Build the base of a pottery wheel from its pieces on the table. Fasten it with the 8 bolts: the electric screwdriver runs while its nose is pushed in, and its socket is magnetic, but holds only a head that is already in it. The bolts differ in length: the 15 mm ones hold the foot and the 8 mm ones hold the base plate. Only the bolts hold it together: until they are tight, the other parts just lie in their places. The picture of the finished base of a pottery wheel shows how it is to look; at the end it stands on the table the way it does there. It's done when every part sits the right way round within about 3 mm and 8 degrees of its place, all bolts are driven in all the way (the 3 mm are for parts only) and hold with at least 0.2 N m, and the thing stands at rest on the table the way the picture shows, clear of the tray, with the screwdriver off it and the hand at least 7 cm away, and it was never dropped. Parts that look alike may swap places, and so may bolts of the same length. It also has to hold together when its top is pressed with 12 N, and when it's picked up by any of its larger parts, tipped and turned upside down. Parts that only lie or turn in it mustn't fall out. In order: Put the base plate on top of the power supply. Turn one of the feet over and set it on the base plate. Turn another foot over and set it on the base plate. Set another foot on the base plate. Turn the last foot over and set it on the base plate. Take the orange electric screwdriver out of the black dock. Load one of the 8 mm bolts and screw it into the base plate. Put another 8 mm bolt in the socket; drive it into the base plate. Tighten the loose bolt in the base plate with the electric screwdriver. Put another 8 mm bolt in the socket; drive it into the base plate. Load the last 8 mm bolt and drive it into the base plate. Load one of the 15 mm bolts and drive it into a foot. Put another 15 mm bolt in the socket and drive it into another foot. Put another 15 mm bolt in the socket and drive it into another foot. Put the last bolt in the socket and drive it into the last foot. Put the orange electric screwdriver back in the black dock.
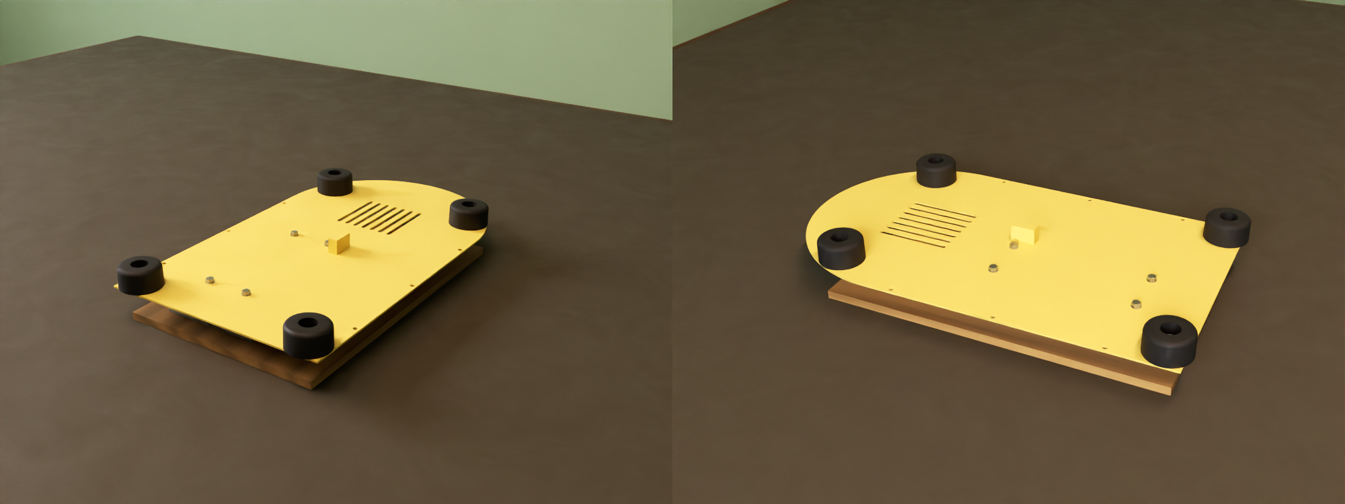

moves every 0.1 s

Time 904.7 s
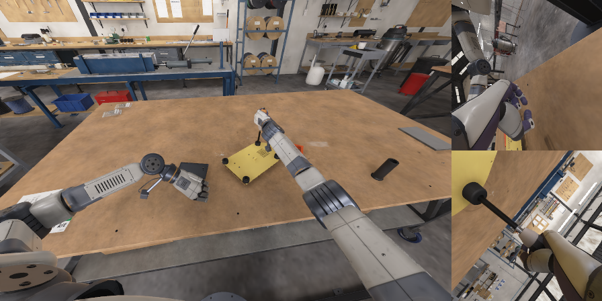C542 R556598432559506581419511558000t535564603i520538568m505537568r491533564l478531561e566588300 L478629334542582539427505569003t517466607i518440608m506457574r490460566l479461559e379589284 E512542

Rm500509490r499510489
hold
hold
hold
hold
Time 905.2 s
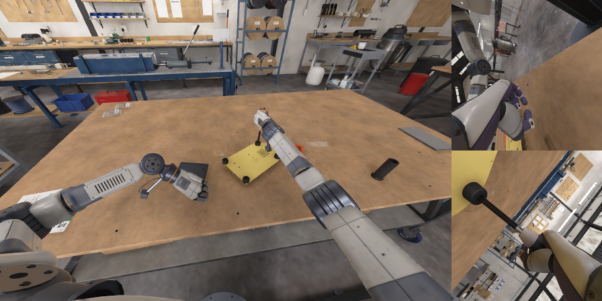C542 R556598432559506580419511558000t535564603i520538567m505537567r491533563l478531561e566588300 L478629334542582539427505569003t517466607i518440608m506457574r490460566l479461559e379589284 E512542

R501504499
hold
R501505500
hold
hold
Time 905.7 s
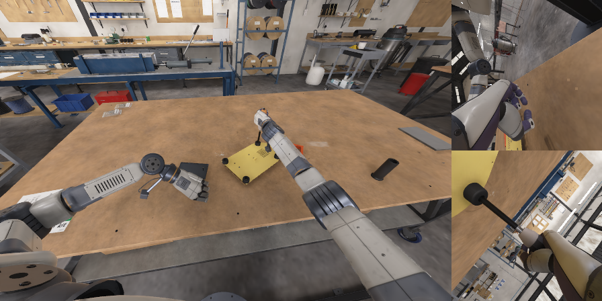C542 R556598432559506580419511558000t535564603i520538567m505537567r491533563l478531561e566588300 L478629334542582539427505569003t517466607i518440608m506457574r490460566l479461559e379589284 E512542

R501504500
hold
hold
hold
hold
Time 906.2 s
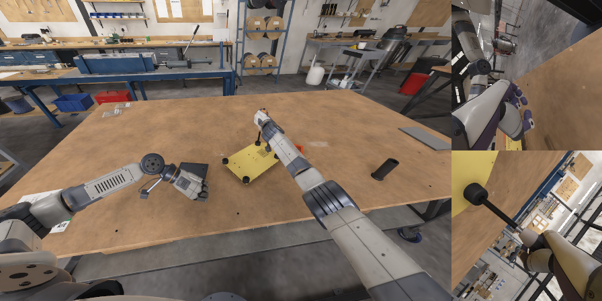C542 R556598432559506580419511558000t535564603i520538567m505537567r491533563l478531561e566588300 L478629334542582539427505569003t517466607i518440608m506457574r490460566l479461559e379589284 E512542

R501504500
R501505500m500509491
Rl500508487
hold
Ri502509490
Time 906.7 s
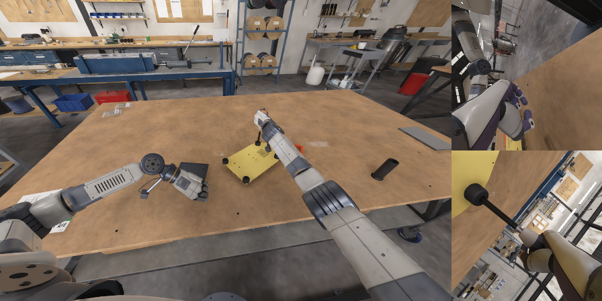C542 R556599432559506580419511558000t535564603i520538568m506537567r491533563l478531561e566588300 L478629334542582539427505569003t517466607i518440608m506457574r490460566l479461559e379589284 E512542

hold
R501505500
Ri501509490
hold
Rl500508486
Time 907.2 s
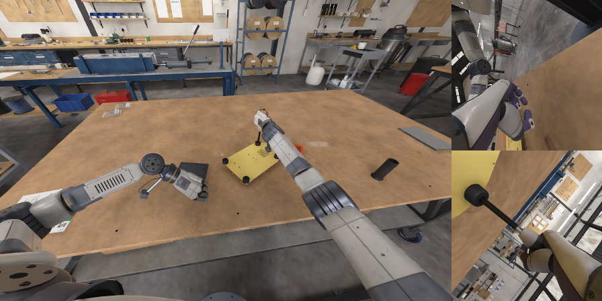C542 R556599432559506581419511558000t535564603i520538568m506537568r491533564l478531561e566588300 L478629334542582539427505569003t517466607i518440608m506457574r490460566l479461559e379589284 E512542

hold
R501505500
hold
hold
hold
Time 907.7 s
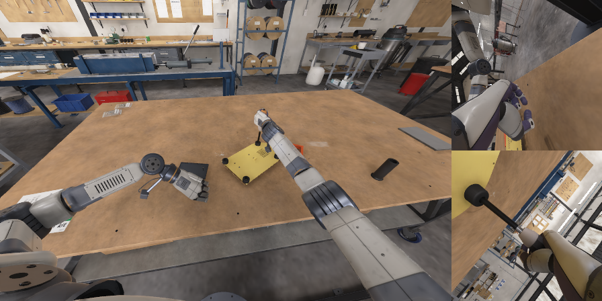C542 R556599432559506581419511558000t535564603i520538568m506537568r491533564l478531561e566588300 L478629334542582539427505569003t517466607i518440608m506457574r490460566l479461559e379589284 E512542

R501505500i500509489m499509490
hold
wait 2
R501505499l500508485
hold
hold
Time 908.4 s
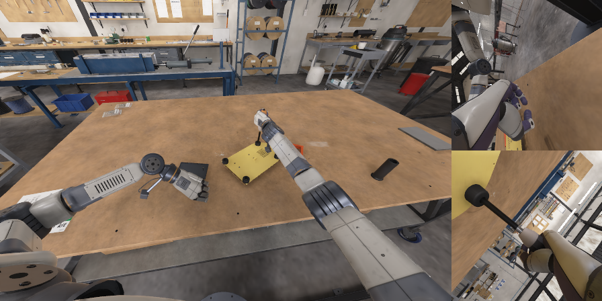C542 R556599432559506580419511558000t535564603i520538568m505537568r491533563l478531561e566589300 L478629334542582539427505569003t517466607i518440608m506457574r490460566l479461559e379589284 E512542

R501505500m500509490
hold
hold
R501505500r498510489
Ri501509490
hold
hold
hold
hold
hold
Rr499510489
Rl500508485
hold
Rm500509490
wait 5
Ri502509490
hold
hold
hold
R501504500i501509490 L500501503499498500500
R501503500 L500501506498495500500
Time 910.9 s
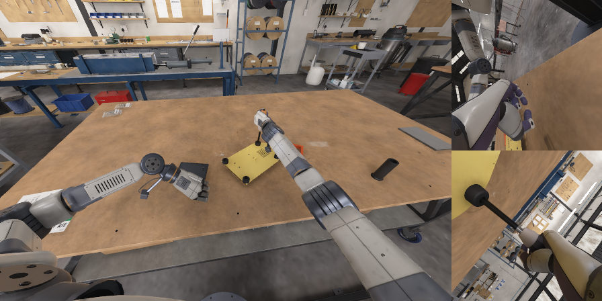C542 R556599432559506581419511558000t535564603i521538567m506537567r491532563l478531561e566588300 L478629334541582539426505567003t517466607i518440608m506457574r490460566l479461559e379589284 E512542

R501501500 L499501510495490500500
R501498500r499511490 L499501514493485499500t500501500i500499500
R501493500 L498501519491480498500
R501487500i500509490l501508485 L497502523489476498500
R499480496501501501500 L496502524488474498500t500501500
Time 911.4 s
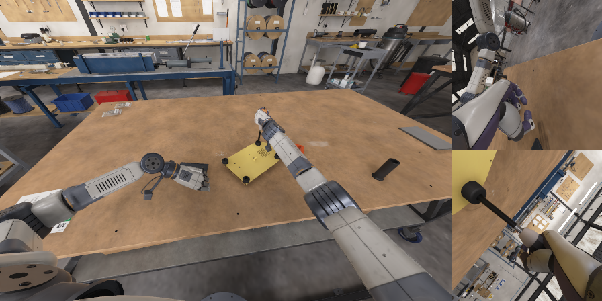C542 R556596431559506580420511559000t535564603i520538567m506537567r491533563l478531561e567588299 L476630342531587537409515539004t517467607i518439608m506457574r490460566l479461559e379589283 E512542

R496475489500501503500 L496501524488473498500i500499500
R490481479498502506500e519508493 L496501524489473498500
R486487470496502509500 L496501525488473498500t500501500e503499506
R481492462495503512500 L496502525488473498500
R479496455495503514500l500508486 L496502525488473499500t500502500i500499500
